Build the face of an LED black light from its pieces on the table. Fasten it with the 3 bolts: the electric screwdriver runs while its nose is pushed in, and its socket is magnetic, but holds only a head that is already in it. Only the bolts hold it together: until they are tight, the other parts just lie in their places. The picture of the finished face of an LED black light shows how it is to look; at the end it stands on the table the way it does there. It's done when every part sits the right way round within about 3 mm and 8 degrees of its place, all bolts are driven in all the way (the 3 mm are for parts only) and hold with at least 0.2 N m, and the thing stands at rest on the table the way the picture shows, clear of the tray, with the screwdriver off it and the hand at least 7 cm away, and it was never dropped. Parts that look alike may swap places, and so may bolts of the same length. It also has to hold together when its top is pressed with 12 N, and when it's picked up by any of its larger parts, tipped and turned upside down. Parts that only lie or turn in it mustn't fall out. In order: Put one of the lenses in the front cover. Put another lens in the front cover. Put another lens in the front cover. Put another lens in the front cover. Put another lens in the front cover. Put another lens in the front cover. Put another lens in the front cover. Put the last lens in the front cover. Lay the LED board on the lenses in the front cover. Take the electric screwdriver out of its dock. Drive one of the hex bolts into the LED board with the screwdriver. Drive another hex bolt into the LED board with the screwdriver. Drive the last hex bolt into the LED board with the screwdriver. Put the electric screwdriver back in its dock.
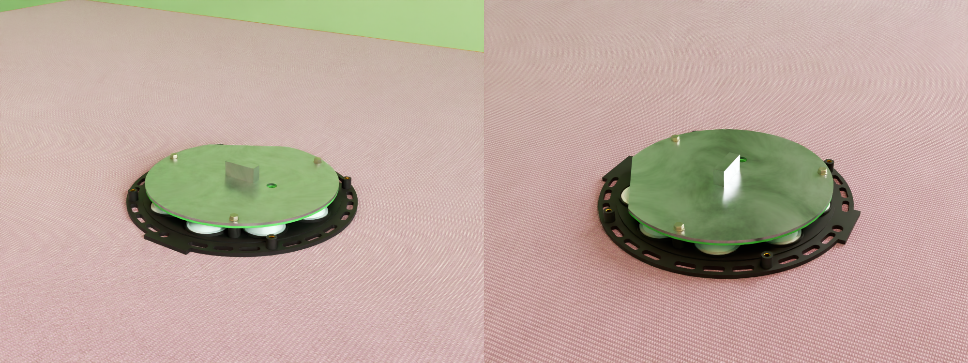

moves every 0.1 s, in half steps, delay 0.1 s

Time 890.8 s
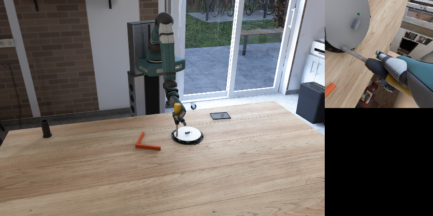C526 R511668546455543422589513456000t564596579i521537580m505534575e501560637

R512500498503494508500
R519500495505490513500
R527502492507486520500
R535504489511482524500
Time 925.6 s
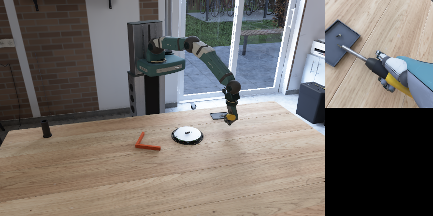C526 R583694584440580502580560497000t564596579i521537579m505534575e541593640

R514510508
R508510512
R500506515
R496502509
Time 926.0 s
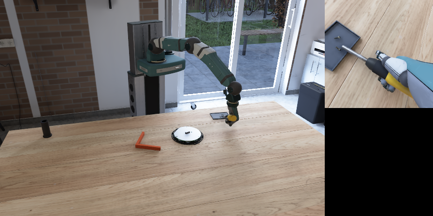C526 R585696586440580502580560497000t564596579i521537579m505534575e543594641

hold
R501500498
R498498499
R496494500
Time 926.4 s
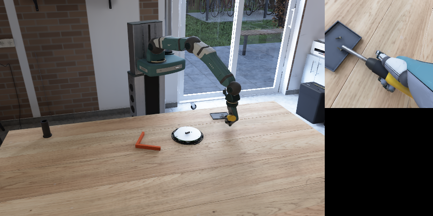C526 R585696587440580502580560497000t564596579i521537579m505534575e543593641

R496492500
hold
hold
R502496496
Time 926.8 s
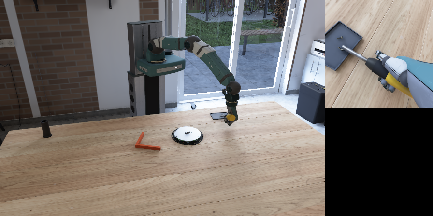C526 R584696587440580502580560497000t564596579i521537579m505534575e542592641

R503494493
R502494490
R498496488
R491500490
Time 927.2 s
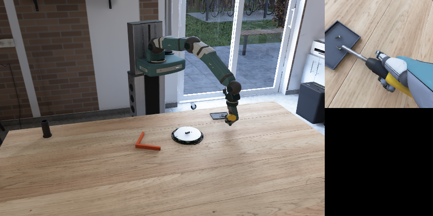C526 R584695585440580502580560497000t564596579i521537579m505534575e542594640

R488502493
hold
R498498499
hold
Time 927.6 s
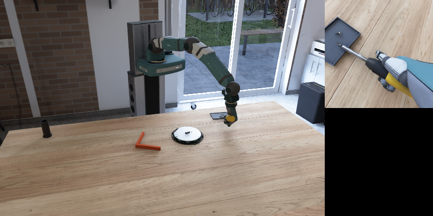C526 R583695584440580502580560497000t564596579i521537579m505534575e541594640

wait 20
R499498502
R494500504500506500500
R488500508500508500500
R490502513500506500500
R496500520
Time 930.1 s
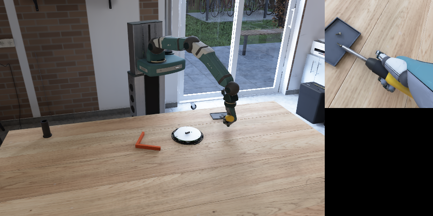C526 R581696585440580504580560494000t564596579i521537579m505534575e541591640

R499498523
R499498523
R497498523
R497498523
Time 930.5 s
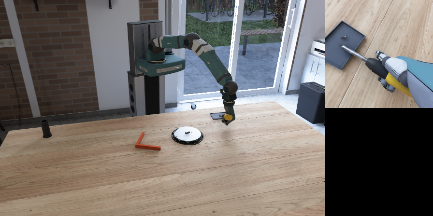C526 R581696589440580505580560494000t564596579i521537579m505534575e541588641

R498498521
R498498521
R498498521
R497498516500502500500
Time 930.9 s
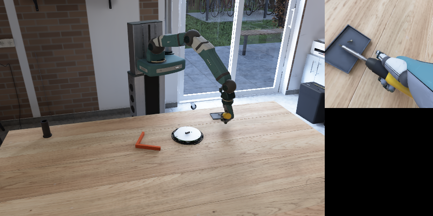C526 R580696594440580505580560494000t564596579i521537579m505534575e541583644

R495500507500506500500
R492500499500508500500
R493502495500508500500
R496504498
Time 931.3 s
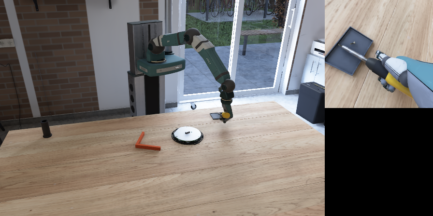C526 R579696596440580507579560490000t564596579i521537579m505534575e541583643

hold
hold
R498500499
hold
hold
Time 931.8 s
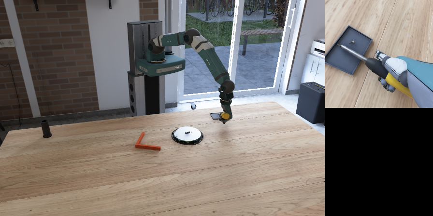C526 R578697595440580508579561490000t565596579i521537579m505534575e541583643

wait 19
R503498499
hold
R501498503
hold
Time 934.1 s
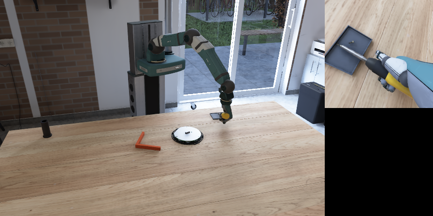C526 R579697596440580508579561490000t565596579i521537579m505534575e541583643

R498498504
R498500504
R500500506
hold
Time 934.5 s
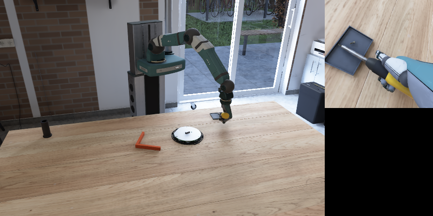C526 R578697597440580508579561490000t565596579i521537579m505534575e541582644

hold
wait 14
R499500502
hold
R500498504
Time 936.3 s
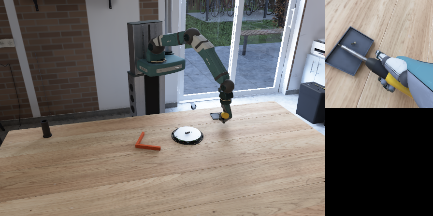C526 R578697597440580508579561490000t565596579i521537579m505534575e541582644

hold
R500500504
hold
R501500498
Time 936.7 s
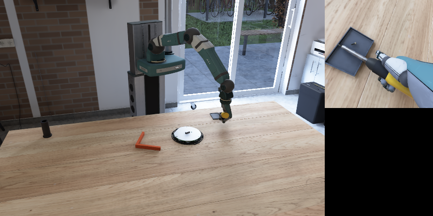C526 R578697597440580509579561489000t565596579i521537579m505534575e541582644

R500500494
R499496491
R500492489
Ri500500490
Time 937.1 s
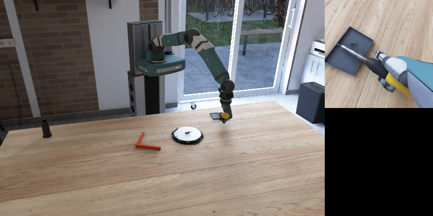C526 R578697596440580508579561490000t565596579i521537579m505534575e541582644

R501496498
hold
hold
hold
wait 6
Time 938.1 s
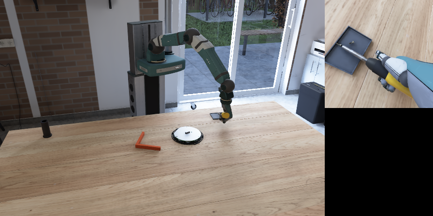C526 R578696595440580508579560490000t564596579i521537579m505534575e541582643

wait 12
R500498504
R500500504
R500502504
R500504504
R500502504
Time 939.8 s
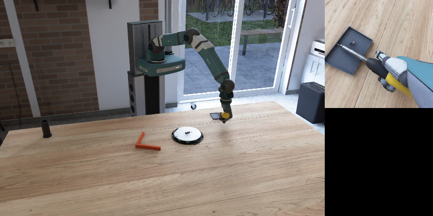C526 R579697596440580508579560490000t564596579i521537579m505534575e541582644

R500500504
R498498504
hold
hold
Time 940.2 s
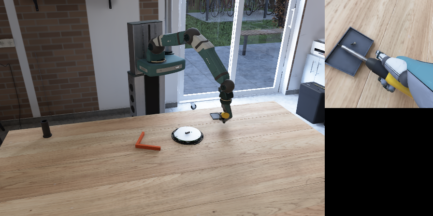C526 R578697597440580508579561490000t565596579i521537579m505534575e541582644

hold
hold
hold
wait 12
R501500503
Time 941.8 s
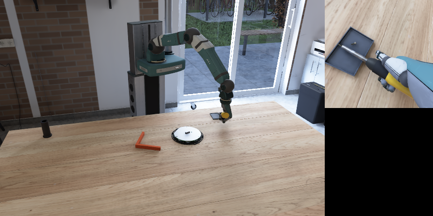C526 R578697597440580508579560490000t565596579i521537579m505534575e541582644

R500500504
hold
R498500506
hold
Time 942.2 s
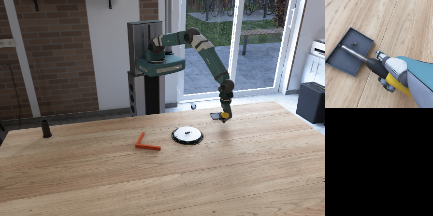C526 R578697597440580508579560489000t564596579i521537579m505534575e541581644

R500500500
R500502494
R500500489
R500494489
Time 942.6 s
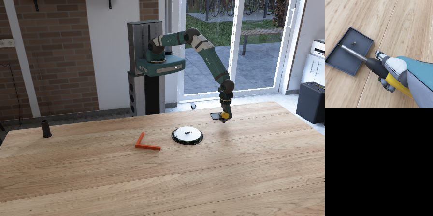C526 R578697596440580508579561490000t565596579i521537579m505534575e541582644

R499494491
hold
R500498500
hold
hold
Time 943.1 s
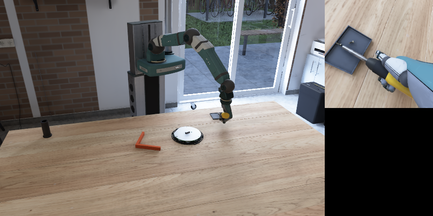C526 R578696595440580508579560490000t564596579i521537579m505534574e541583643

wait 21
R503496499499498497500
R509494499497492497500
R514492502495488496500
R516492503495486496500
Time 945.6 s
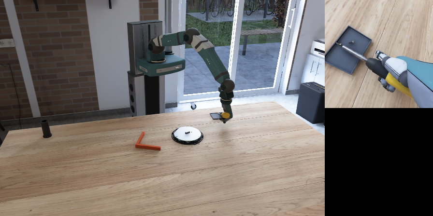C526 R580696595441581505580559492000t564596579i521537579m505534574e541582644

R514494504495488496500
R507500503497492497500
R504502502
R502502501500498500500
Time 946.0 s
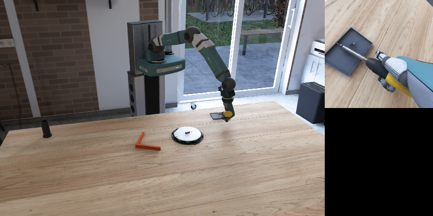C526 R582695595443582498582557496000t564596579i521537579m505534574e542581645

hold
hold
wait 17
R501498503
hold
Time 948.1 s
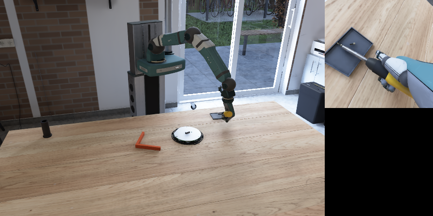C526 R582696595442582498582557497000t565596579i521537579m505534575e542581645

R500498504
R500498504
R500498504
hold
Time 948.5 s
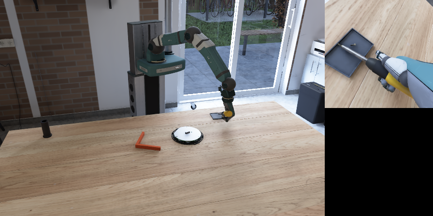C526 R582695596443582498582557497000t565596579i521537579m505534575e542580645

hold
hold
hold
hold
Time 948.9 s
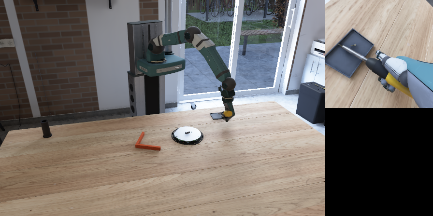C526 R582695596443582498582557497000t565596579i521537579m505534575e542580646

hold
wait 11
R499500502
R498500504
R500498504
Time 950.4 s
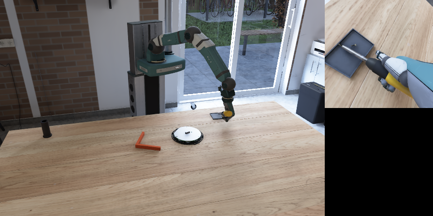C526 R582696597443582498582557497000t565596579i521537579m505534574e542580646

R500500506
hold
R498500504
R500500500
R500500494
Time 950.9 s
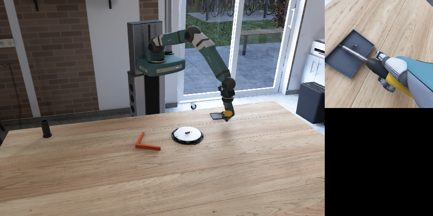C526 R582695597443582498582557496000t564596579i521537579m505534574e542580646

R501498492
R502494490
R501494492
R500496496
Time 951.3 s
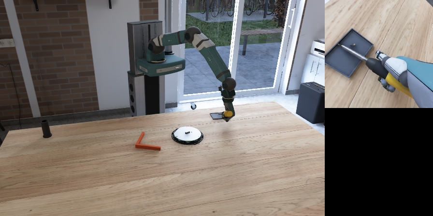C526 R583695595443582498582557497000t564596579i521537579m505534574e542581645

hold
hold
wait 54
R501496498
R502494494
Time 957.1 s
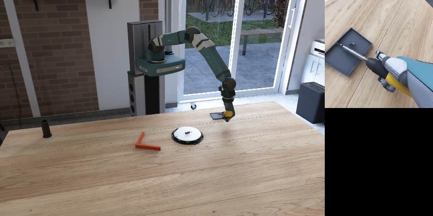C526 R582695595443582498582557497000t564596579i521537579m505534574e542581645

R502490494
R501484498
R497472501501502498500
R495462502499504497500
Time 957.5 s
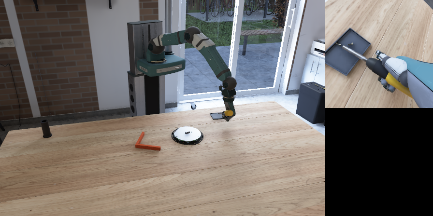C526 R583692594443582498582557497000t564596579i521537579m505534574e541579645

R486456503496512494500
R474456506493522491500
R464460509492530488500
R460464512491532485500
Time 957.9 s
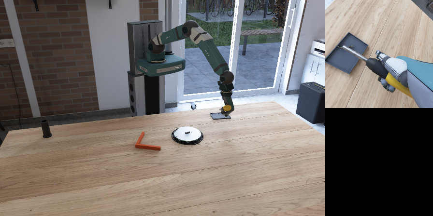C526 R580685595446584500583554487000t564596579i521537579m505534574e538570647

R461466516491532485500
R462466519491532485500
R465470520492532484500
R465474520492532484500
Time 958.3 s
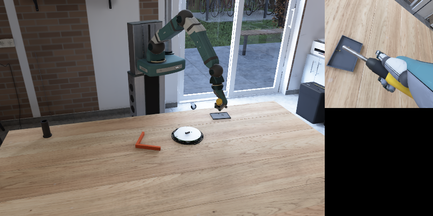C526 R570677599457590506582541460000t564596579i521537579m505534574e528554654

R467476523492530484500
R469478526493530482500
R471480529493530480500
R471482529493530480500
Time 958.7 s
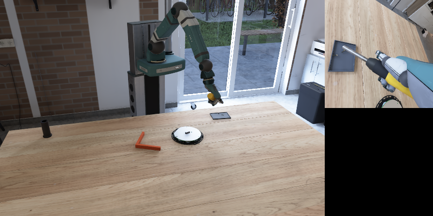C526 R565673603470595508576529442000t564596579i521537579m505534574e523547658

R473484528493530480500
R475484529494528478500
R479486528492528477500
R481490529493526475500
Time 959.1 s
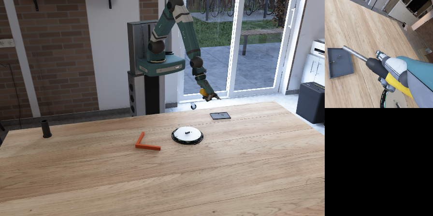C526 R559670610489599507562513423000t564596579i521537579m505534574e516539665

R484492528496526474500
R486494529496526474500
R488496528496524472500
R491498527496522472500
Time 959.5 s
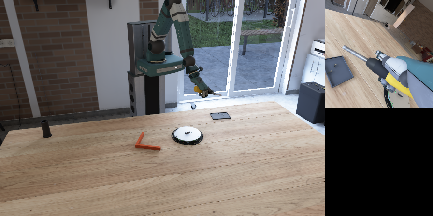C526 R557668615507600504548500412000t564596579i521537579m505534574e514537668

R495500526497522471500m500503489
R499502523498522469500
R504504517498520469500
R511508511498518469500
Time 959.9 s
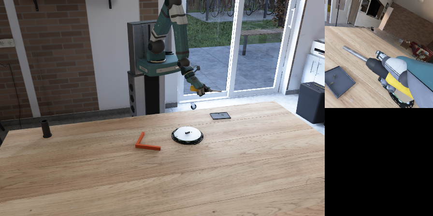C526 R556668620529596498531489406000t564596579i521536578m504533574e515538667

R517510507499516467500
R521512507499514467500
R523510507500514465500
R521508511500512463500
